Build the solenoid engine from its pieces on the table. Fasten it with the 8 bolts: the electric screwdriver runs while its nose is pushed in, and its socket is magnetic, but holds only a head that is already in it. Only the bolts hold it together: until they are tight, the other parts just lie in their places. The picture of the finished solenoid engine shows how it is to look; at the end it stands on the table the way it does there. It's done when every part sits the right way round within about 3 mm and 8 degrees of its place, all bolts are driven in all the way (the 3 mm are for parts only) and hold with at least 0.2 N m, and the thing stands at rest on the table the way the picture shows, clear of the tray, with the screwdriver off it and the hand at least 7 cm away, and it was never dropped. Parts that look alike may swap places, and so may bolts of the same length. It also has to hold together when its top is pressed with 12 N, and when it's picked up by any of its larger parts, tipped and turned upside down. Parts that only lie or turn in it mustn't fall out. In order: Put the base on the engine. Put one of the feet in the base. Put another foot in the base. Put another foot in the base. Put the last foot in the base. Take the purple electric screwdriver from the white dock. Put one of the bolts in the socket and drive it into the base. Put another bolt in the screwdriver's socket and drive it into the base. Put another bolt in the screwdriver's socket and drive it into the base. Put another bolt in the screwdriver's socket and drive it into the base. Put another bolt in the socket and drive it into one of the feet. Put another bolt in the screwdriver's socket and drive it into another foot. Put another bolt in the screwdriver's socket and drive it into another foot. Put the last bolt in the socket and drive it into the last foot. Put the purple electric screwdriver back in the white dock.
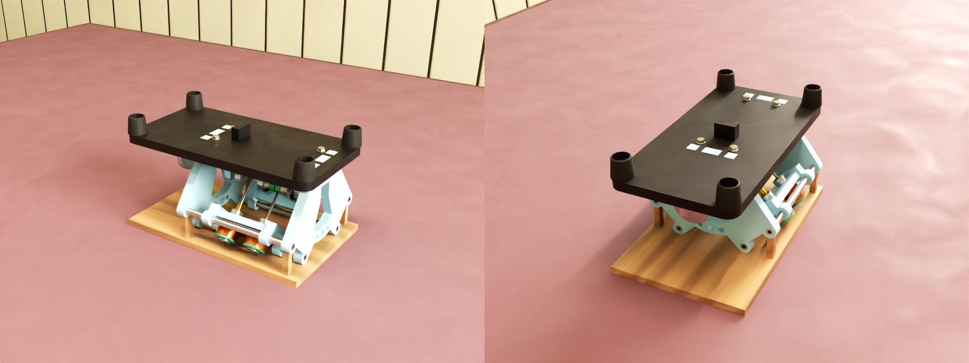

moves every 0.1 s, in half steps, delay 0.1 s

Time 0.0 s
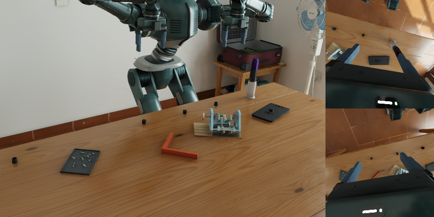C524 R491604628500600500582500557110e422553657 L587606671500600500582500557110e632576726

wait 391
R500496500 L500496500
R500482500e500482500 L500482500e500482500
R500466500e500464500 L500466500e500464500
R500454500e500452500 L500454500e500452500
R500448500e500446500 L500448500e500446500
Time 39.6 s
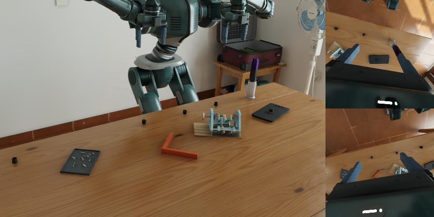C524 R491598628500600500582500557110e422549657 L587600671500600500582500557110e632572726

R500444500e498442499 L500444500e500444500
R500446500e497444496 L500446500e501446498
R500454500e497450494 L500454500e503452499
R500466500e497460494 L500466500
R500482500 L500482500
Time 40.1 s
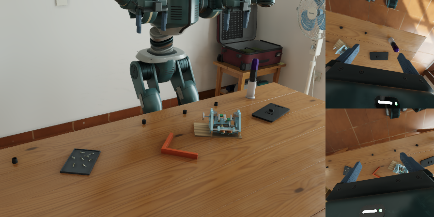C524 R491584628499600500582500557110e423534658 L587586671500600500582500557110e632557726

hold
hold
hold
hold
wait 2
B501498500
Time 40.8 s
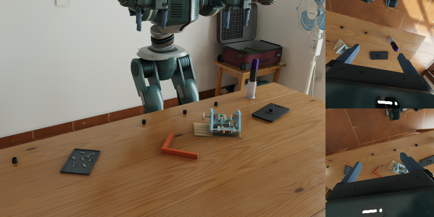C524 R491583628500600500582500557110e423532657 L587585671500600500582500557110e632554726

B503495500
B507491500
B510486500
B512482500
B514478499
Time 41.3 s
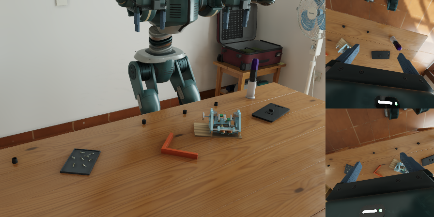C524 R490583623499600500582500557110e421532653 L585585666500600500582500557110e631554722

B517475499
B519472499
L501500498 B520470500
B522467500
B523465499
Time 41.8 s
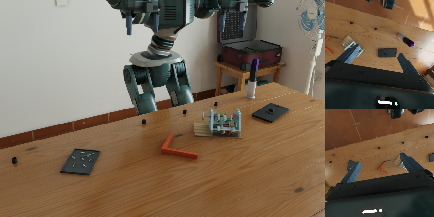C524 R482583606500600500582500557110e414532637 L578585649500600500582500557110e624554705

B524464499
B524464499
B525464500
B525464500
B524464499
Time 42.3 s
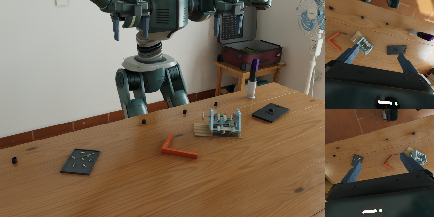C524 R472583581500600500582500557110e404532610 L568585623500600500582500557110e613554678

B523465499
B522467499
B520470500
B518473500
B517475500
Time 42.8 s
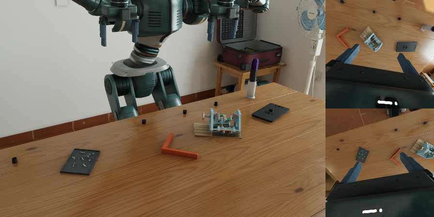C524 R464583561500600500582500557110e395532591 L560585603500600500582500557110e605554658

B515478499
B512482499
B509487500
B506491500
B504494500
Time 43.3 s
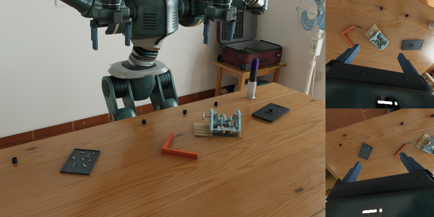C524 R460583551500600500583500556110e391532581 L555585593500600500583500556110e601554648

hold
hold
hold
hold
hold
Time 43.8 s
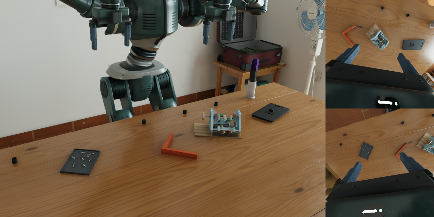C524 R460583550500600500583500556110e391532580 L555585593500600500583500556110e601554647

hold
hold
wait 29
R498502499501502498500
R495506497502506497500
R491510495503510495500
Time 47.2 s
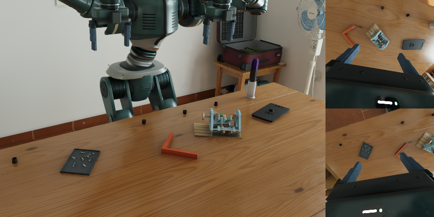C524 R459583550501600501584499555110e390533580 L555585592500600500583500556110e601554647

R488516493504514493500
R486520492505516491500e479532504
R487526495508520491500
R491532495510522487500
R495540497512522486500e476562498
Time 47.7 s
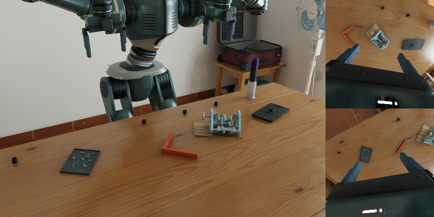C524 R456590548511599506591487539110e384545580 L555585592500600500583500556110e601554647

R501546498515524485500
R511550501516522484500e488576493
R522556505518520485500e494582490
R536556513519518486500e507588483
R551558519521516487500e517592478
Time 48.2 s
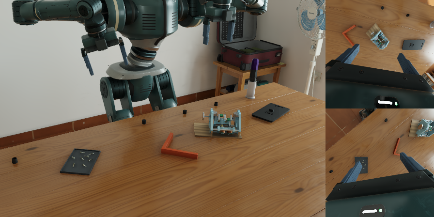C524 R461604550528594519594469516110e382567577 L555585592500600500583500556110e601554647

R568556526523512488500e532592472
R583550532523506488500e546590466
R596544542522502489500e560582462
R603536553520496493500e574572459
R609528563516492495500e586562457
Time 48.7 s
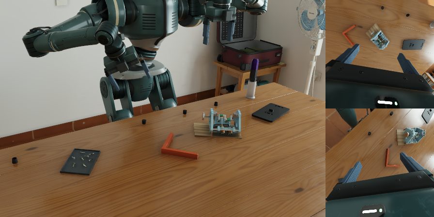C524 R484618560538585537591458504110e397591567 L555585592500600500583500556110e601554647

R611520571513488498500e597550458
R609512579508484502500e608534459
R604506588504482505500e614520460
R594502594499480506500e618508465
R583500594493480508500e619494472
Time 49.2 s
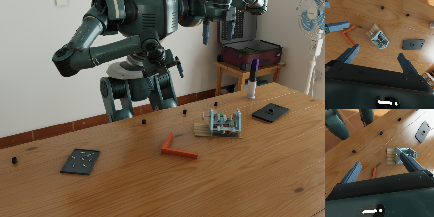C524 R514621583528584547591461516110e427599556 L555585592500600500583500556110e601554647

R570500592488480509500e616480478
R556504589483480509500e612470485
R544508582481480510500e607464493
R532510573478482511500e598458500
R524514564475484509500e591454505
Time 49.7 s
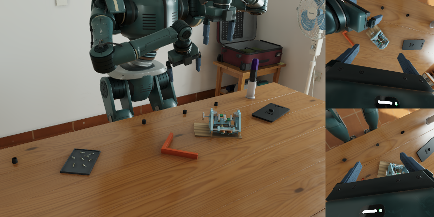C524 R528622605512592538589474537110e453593552 L555585592500600500583500556110e601554647

R515516552474486506500e581452511
R509518542474488506500e572454515
R505518532476490507500e564456517
R502518524476492505500e554460519
R502516517480492503500e543464517
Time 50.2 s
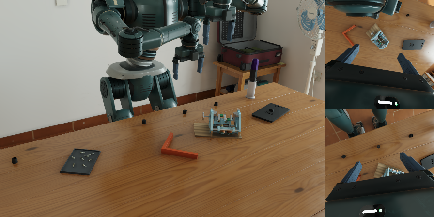C524 R531628617501599512585493553110e479578557 L555585592500600500583500556110e601554647

R500514512483494502500
R499510506486496501500e527478513
R498506503490498501500
R499504502495498502500
hold
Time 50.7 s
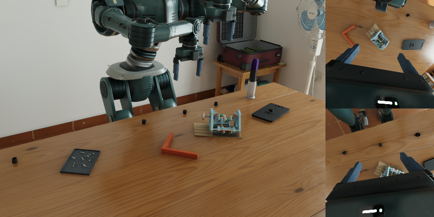C524 R531631619499600500583501556110e485573560 L555585592500600500583500556110e601555647

hold
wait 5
R500504500498502499460 L502502501500500500460
R500514500498510499460 L509510505500500500460e509496512
R500530500500522500460 L521522512500498500460e516494525
R503556499500538500460 L537536516500496500460e522494542
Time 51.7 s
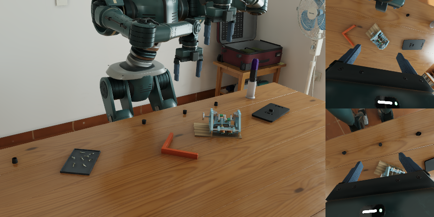C524 R531632619500600499584501554099e486573560 L556586593500600500583500556098e602554648

R503578499500552500460 L552548522500494500460e529498555
R503590502501562498460 L562556532500494500460
R502592505501562498460 L570562539500494500463
R499580502500550500467 L574564539500494500500
R499560497498534499500 L574562537500494500500
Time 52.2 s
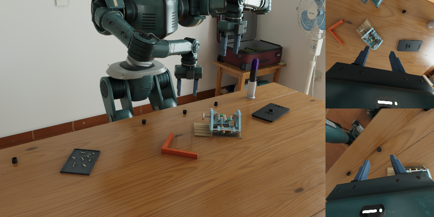C524 R532653620500600500600500507054e485586562 L571599600500600500580500561053e610558663

R499538497498518499500 L575562535500492500500
R500520500500506500500 L575564535500492500500e512524564
Re500502500 L572564536500494500500
R500500500 L571558533500494500500e506526554
L571558533501492498500
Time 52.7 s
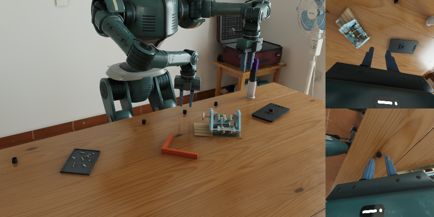C524 R532662619500600499600500490030e484592564 L593619611500600500575500566034e615567685

L572562536501492498500
L570560535500494500500
L570566535500494500500
L573568534498492499500
L573568534500492500500
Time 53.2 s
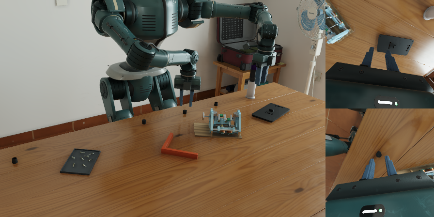C524 R532663619500600499600500490030e484593564 L611635619500600500571500570034e615572694

L569568532500494500500
L561564527501494498500
L545554518
L531542510498498499500
L517528507
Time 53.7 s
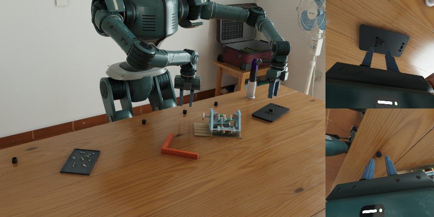C524 R532663619500600499600500490030e484593564 L629653627500600501567500574034e614577698

L504516505
L499508502
hold
hold
hold
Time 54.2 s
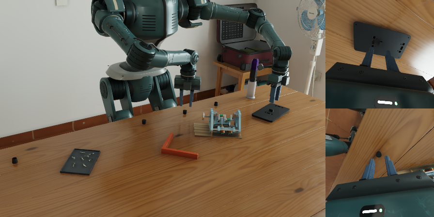C524 R532663619500600499600500490030e484593564 L631657628500600500566500575034e614579698

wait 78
R500502500
R499508502 L499506502
R499514506 L498516503
R500522509 L497528505
R501528507 L498536503
R500526504 L500536504
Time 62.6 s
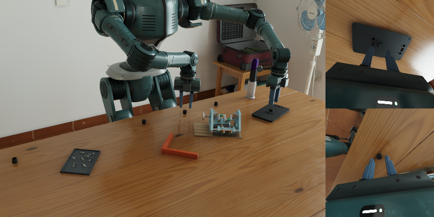C524 R532666620500600499600500490030e485595565 L630660629500600500567500575034e614580698

R500520504 L498530503
R499514502 L498524503
R500506500500502500470 L498520503
R501502498 L499514502
L500510500
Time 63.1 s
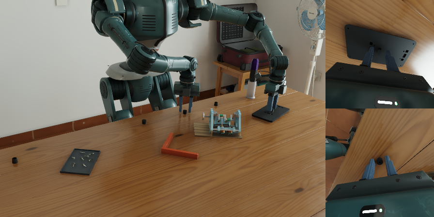C524 R532671621499600499599500490026e485597566 L630668630500600500566500575034e614583697

hold
hold
L501500498500500500466
hold
L498498499
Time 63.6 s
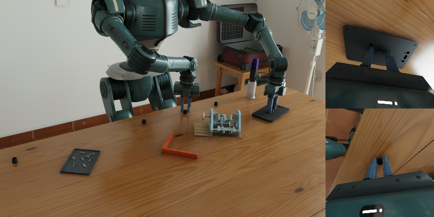C524 R532671621500600499599500490017e485597566 L630670630500600500566500575024e614583696

hold
hold
hold
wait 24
R500496500 L500498500
R498486499 L500494500
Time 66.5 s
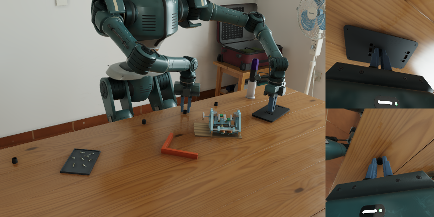C524 R532671621500600499599500490017e485597566 L630670630500600500566500575007e614583696

R494472494 L499482497
R485460485 L494464494500502500500
R474454472 L487450486500506500500
R464454457 L473442474500510500500
R455460445 L461442462500514500500
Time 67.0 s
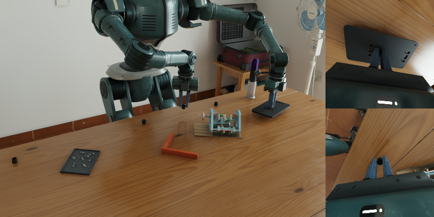C524 R528661616500600499599500490017e478590559 L628661627500600500569500573007e614580697

R447464436 L450446454500520500500
R440468432 L443450450500522500500
R434472429 L441452449500522500500
R434474429 L440462448502524501500e502488451
R433474428 L434474445500526500500
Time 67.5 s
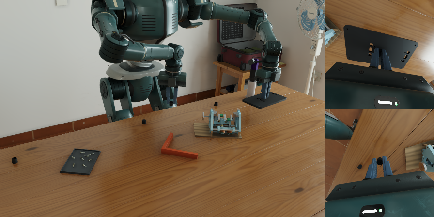C524 R511652598500600499599500490017e453581549 L613647614500600500582500558007e615577687

R433472428e390462491 L430484440500526500500
R435472427 L426488436500526500500
R436474425 L423494432500528500500
R437472424 L425500433500528500500
R441470430 L425498433500528500500
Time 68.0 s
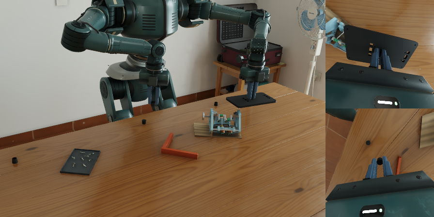C524 R495645580500600499599500490017e428574549 L595644599500600500593499537007e613577671

R447474438 L421500433499528502500
R460480453 L421502436499526502500
R474486469 L424500439498526499500
R486492481 L428498444498526499500
L437498449500522500500
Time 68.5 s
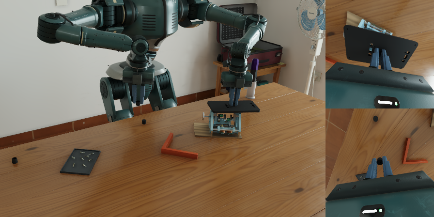C524 R482638564500600500599500490017e408570556 L571644579501600500600499509007e600579645

L450498458500518500500
L467498473499512502500
L484498487497506501500
L493498496
L498498499500500500500
